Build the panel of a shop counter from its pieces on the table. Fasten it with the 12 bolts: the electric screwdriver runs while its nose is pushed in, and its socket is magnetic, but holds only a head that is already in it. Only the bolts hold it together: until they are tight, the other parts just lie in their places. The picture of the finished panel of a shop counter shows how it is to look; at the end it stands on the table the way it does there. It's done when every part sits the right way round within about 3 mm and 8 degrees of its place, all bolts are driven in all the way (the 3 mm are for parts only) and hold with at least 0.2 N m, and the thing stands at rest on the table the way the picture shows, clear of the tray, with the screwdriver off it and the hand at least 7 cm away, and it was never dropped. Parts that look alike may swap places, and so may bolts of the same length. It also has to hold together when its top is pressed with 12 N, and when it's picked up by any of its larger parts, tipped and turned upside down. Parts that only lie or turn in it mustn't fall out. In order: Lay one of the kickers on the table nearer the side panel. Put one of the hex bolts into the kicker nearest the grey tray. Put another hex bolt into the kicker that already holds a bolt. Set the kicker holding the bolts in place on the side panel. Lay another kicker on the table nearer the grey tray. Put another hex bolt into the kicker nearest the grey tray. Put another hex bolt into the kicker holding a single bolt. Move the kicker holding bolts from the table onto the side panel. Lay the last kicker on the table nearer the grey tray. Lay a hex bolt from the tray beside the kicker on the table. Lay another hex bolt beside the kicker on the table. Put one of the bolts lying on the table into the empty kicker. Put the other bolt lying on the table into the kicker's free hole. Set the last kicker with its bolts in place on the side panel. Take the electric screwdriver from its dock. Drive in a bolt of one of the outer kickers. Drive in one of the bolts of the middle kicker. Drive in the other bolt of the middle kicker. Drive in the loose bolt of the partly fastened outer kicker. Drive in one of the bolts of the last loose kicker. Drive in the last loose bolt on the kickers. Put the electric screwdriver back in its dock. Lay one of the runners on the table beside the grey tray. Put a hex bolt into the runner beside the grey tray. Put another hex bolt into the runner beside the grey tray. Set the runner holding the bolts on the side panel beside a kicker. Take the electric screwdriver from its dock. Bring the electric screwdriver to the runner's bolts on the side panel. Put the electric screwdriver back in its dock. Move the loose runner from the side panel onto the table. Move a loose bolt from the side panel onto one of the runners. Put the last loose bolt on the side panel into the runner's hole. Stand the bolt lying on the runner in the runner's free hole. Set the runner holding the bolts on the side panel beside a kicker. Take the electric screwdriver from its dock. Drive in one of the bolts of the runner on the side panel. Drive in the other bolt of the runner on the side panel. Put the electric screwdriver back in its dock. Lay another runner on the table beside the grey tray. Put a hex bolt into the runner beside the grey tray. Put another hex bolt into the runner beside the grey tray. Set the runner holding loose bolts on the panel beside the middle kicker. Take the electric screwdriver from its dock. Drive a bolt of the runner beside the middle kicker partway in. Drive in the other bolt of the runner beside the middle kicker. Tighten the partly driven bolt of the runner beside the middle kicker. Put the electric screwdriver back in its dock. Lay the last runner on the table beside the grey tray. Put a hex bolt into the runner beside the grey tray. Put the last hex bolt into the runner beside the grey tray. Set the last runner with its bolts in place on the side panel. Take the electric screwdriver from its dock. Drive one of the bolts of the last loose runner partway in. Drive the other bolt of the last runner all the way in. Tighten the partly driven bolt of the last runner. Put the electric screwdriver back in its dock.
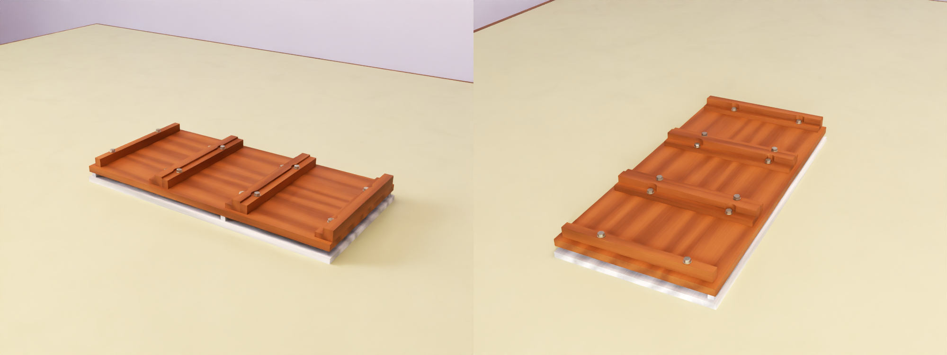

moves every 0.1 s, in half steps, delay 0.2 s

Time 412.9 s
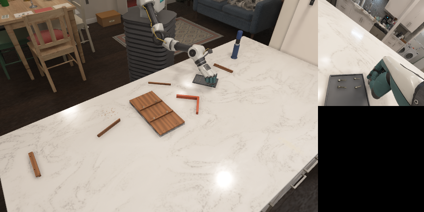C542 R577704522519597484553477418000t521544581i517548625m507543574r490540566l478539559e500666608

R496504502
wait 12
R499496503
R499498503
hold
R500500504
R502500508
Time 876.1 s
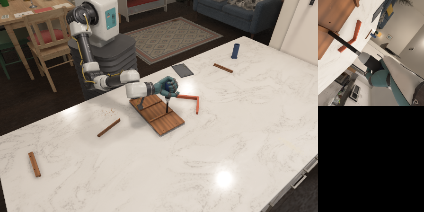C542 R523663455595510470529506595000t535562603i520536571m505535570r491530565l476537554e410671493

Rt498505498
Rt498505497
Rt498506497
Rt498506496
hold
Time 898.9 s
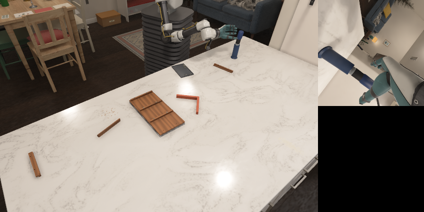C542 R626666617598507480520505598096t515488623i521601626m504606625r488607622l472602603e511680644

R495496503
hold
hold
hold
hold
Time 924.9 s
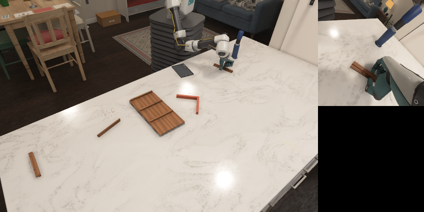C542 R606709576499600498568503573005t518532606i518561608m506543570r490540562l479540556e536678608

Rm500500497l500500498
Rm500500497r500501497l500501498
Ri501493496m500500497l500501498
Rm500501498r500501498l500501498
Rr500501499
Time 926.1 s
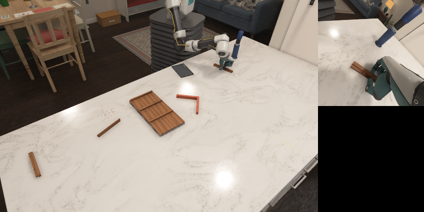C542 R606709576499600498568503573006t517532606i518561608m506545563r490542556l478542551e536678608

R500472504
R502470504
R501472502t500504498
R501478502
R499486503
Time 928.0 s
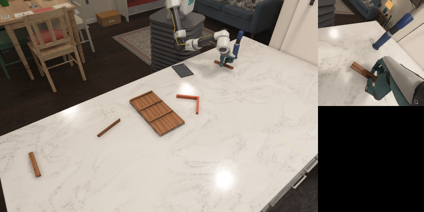C542 R606703577499600498568502573006t518531607i518560608m506545563r490543556l478542551e536677607

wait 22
Ri501494498
hold
hold
Ri501494497
R500496500500502500500
R500496496500506500500
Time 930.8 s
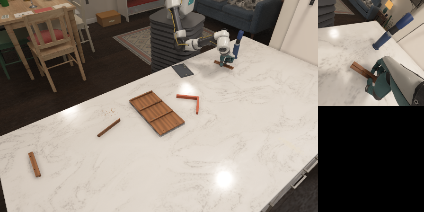C542 R606703577499600498568502573006t518531607i518560608m506545563r490543556l478542551e536677607

R501494488500514500500
R501494482499522503500
R502494475499530503500
R504494471501536502500
R505494469501540502500
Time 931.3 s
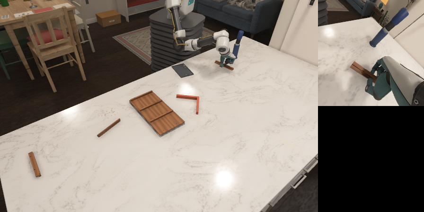C542 R606702573497600498578503563006t518531607i518560608m506545563r490543556l478542551e535676605

R505496467501540502500
R505496467499540503500
R504494465499540503500
R504494465499540503500
R506496466500540500500
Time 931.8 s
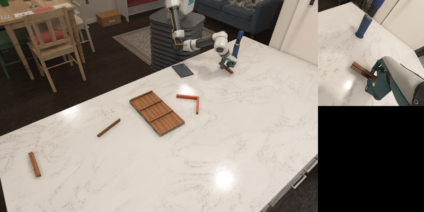C542 R608702564495600500594505533006t518531607i518560608m506545563r490543556l478542551e533676604

R505496469500540500500
R503496468499540503500
R502494466499540503500
R505494467499538503500
R505496467501540502500
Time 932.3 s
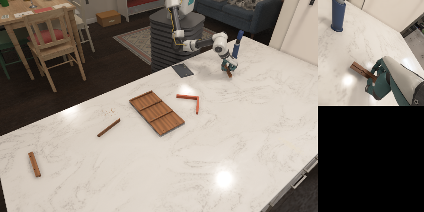C542 R609702556494600503600506500006t518531607i518560608m506545563r490543556l478542551e533675603

R504496465501540502500
R505496467499540503500
R506494466499538503500
R507494468499540503500
R505492467499540503500t499505497
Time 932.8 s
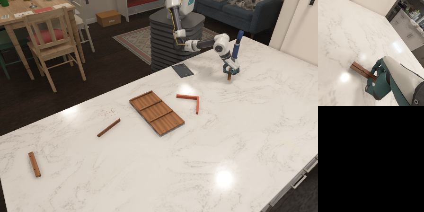C542 R610701546493600506593509464006t518531607i518560608m506545563r490543556l478542551e536675604

R503494468499540503500
R502494466499540503500
R504494465499540503500
R505496467501538502500
R505494469501540502500
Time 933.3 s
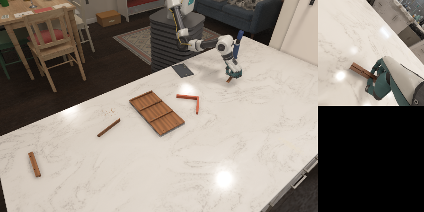C542 R611701538494599509577510437006t517532607i518560608m506545563r490543556l478542551e542673604

R504494470499540503500
R504492471499540503500
R504492471499540503500
R504492470499540503500
R505492467499538503500
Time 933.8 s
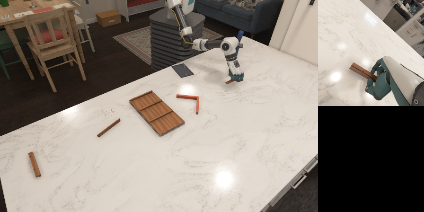C542 R612700530496599512551512415006t517532607i518560608m506545563r490543556l478542551e550669603

R504492470501536502500
R503494474501534502500
R501496479499526503500
R500496487499518503500
R499496494498510501500
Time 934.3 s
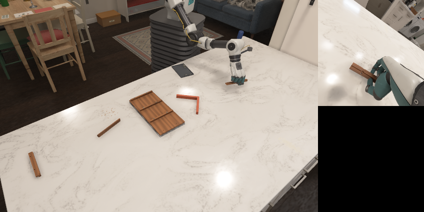C542 R614700522497599513524514404006t517532607i518560608m506545563r490543556l478542551e558663601

R497496499t501505497
hold
hold
hold
hold
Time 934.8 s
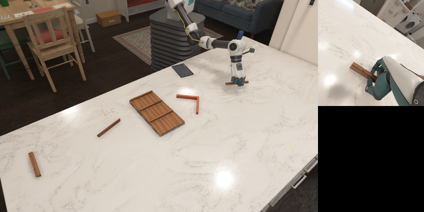C542 R613700521498599513519513403006t518531607i518560608m506545563r490543556l478542551e559662601

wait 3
B496503499
B486510497
R499492507500500500500 B475519494
B465528491
B458534489
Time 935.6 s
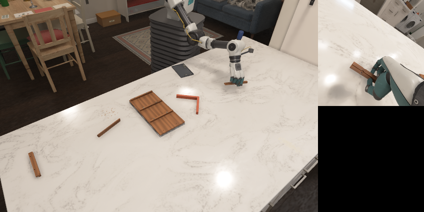C542 R610701526497599514518514403006t518531607i518560608m506545563r490543556l478542551e555662607

R498496505 B453537489
B451538488
B453536488
B457533489
Rt500505497 B465527492
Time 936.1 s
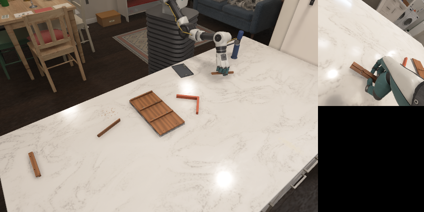C542 R593700553498599513514513402006t518531607i518560608m506545563r490543556l478542551e543662635

B474520494
B486511497
hold
hold
hold
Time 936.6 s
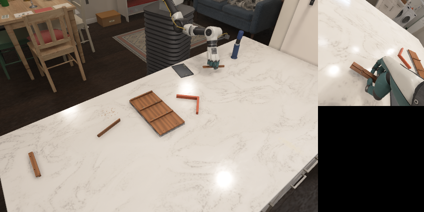C542 R586699566499599513513513402006t518531607i518560608m506545563r490543556l478542551e537661648

hold
hold
hold
hold
hold
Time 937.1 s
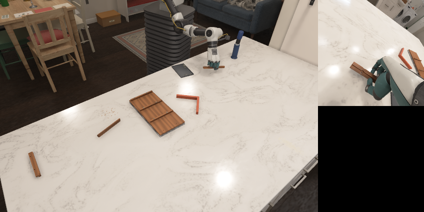C542 R586700565498599513513513402006t518531607i518560608m506545563r490543556l478542551e537662648

hold
hold
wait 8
R499498503
R495502504
R494510505
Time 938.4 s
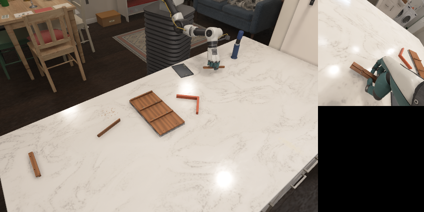C542 R586700565498599513513513402006t518531607i518560608m506545563r490543556l478542551e537662648

R490518507500502500500
R491524509
R493526508500502500500
R496522506
R497518504
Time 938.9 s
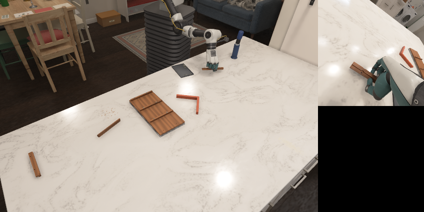C542 R585704566498599514512514402006t518531607i518560608m506545563r490543556l478542551e535664649

R499514503
R501506502
R500502504
hold
hold
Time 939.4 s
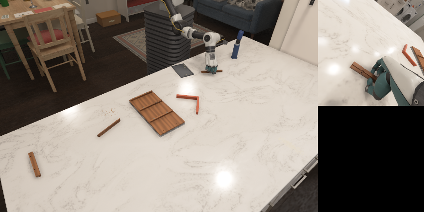C542 R585709566499599514512514402006t518531607i518560608m506545563r490543556l478542551e535665650

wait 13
Rt500504498i501496498
Rt500501499i500498499
Rt500499500i500501500
Rt500497501i500503500
Rt500497500
Rt500499500
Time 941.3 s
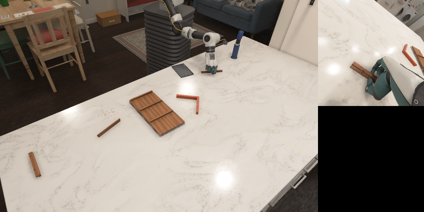C542 R585709567499599513512514402008t518530607i518561608m506545563r490543556l478542551e535665650

Rt500498499i499505500m500500501r500499501l500500501
Ri499505500m500499505r500498503l501498503
R501494502i499506500m500499506r500499503l500499503
R501490502i499504500m500500506r500499506l501498505
R498486501i500501500m500500506r500499505l500500503
R491478500497498499500i500499500m500499505r500500504l500500503
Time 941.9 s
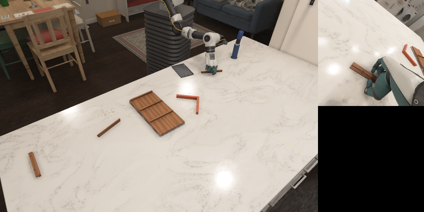C542 R585709566499599513512514402014t518527607i517568608m506544568r490542559l478541554e535665650

R481474498497492499500t500505500i501494500m500499504r500499504l501499503
R463472491497484499500m500500502
R442476485496478500500t500504500i501495500l501499502
R422484479495470498500i501495500
R408492477494464496500i500495500
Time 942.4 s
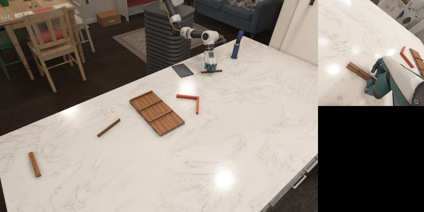C542 R578704564498599511521511403007t518531607i518564608m506543574r490540566l479539559e528667648

R400494476494462496500t500501500
R396492476492462497500t500503500
R398488475492462497500t500500499i500498499
R400488474494462496500t500504497i501494497m500500498r500501498l500500499
R410490478496464495500t501507496i502491495m500500497r500500497l500500497
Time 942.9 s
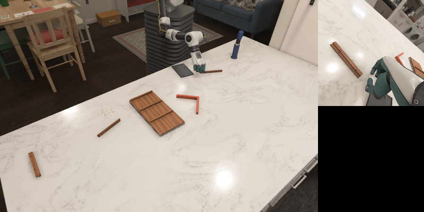C542 R557703558497600505547506412003t518534607i518559608m506544574r490540566l479539560e498667642

R424490483496470495500t501508496m500500497r500500497l501500497
R444492489496478497500t500499502i499505502m500500502r500500501l500500501
R462492494496486497500t499496503m500500502r500500502l500500502
R479494499t499496503m500500502
R492496502m500500501r500500501l500500501
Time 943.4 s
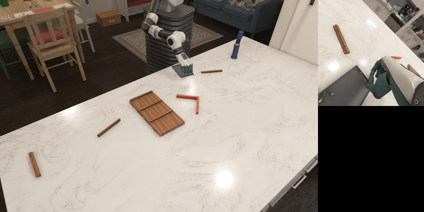C542 R538701553499600500568501427000t518538604i519555606m506543573r490540565l479539558e477656637

R499496503500500500500
hold
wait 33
R502498504497500499500
R505502506496500497500
R509510514493502494500
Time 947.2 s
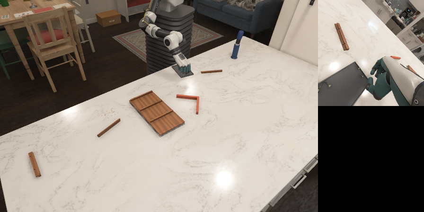C542 R536701552500600500570500428001t517535606i518559607m506543574r490540566l479539559e475656637

R514518520489504490500
R515524522489504490500
R511524519491502491500
R506518513495500494500
R503514507
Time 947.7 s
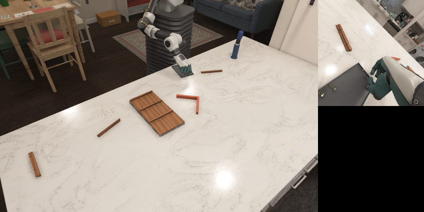C542 R539706555506600493568491427001t517535606i518559607m506543574r490540566l479539559e472659641

R501508502
R502502499
hold
R501500502i500501502
Rt500501500
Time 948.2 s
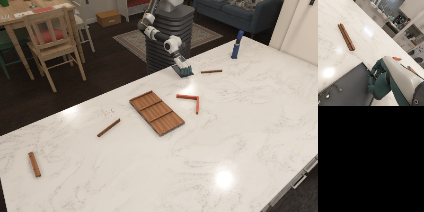C542 R540709556508599491568488427000t517535606i519558606m506543574r490540566l479539559e472661643

Rt500505500i500497502
hold
Ri500496501
Rt500503500i500496500
Rt500503500i500496500
Rt500500499i500499500
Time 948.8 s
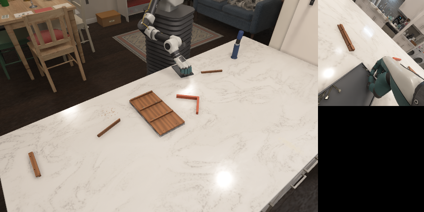C542 R540708555508599491568488427000t517540606i519555608m506543574r490540566l479539559e473661642

Rt501502498i501498499m500500497r500500498l500500498
Rr500500497l501500497
Ri500497499m500500497
Rm500500497r500500497l501501497
Ri500498500m500500497r500500497
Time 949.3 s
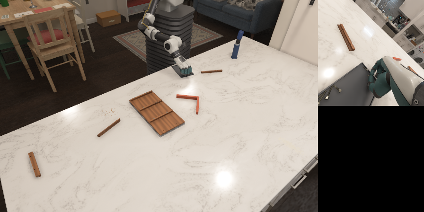C542 R540709556508599491568488427000t518540606i520554607m506543572r490540564l479539557e473661642

Rm500500497
Rm500500497r500501498l500501498
Rm500501498
hold
Rr500501499
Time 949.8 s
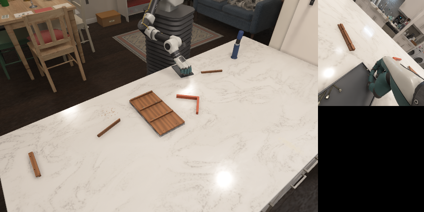C542 R540709556508599491568488427000t518540606i519552606m507544566r490541559l479541553e473661643

hold
R499498503t500502499
R499496503
R499492503l500500501
R499490503m500500501
R499488503r500500501
R499490503
R499492503
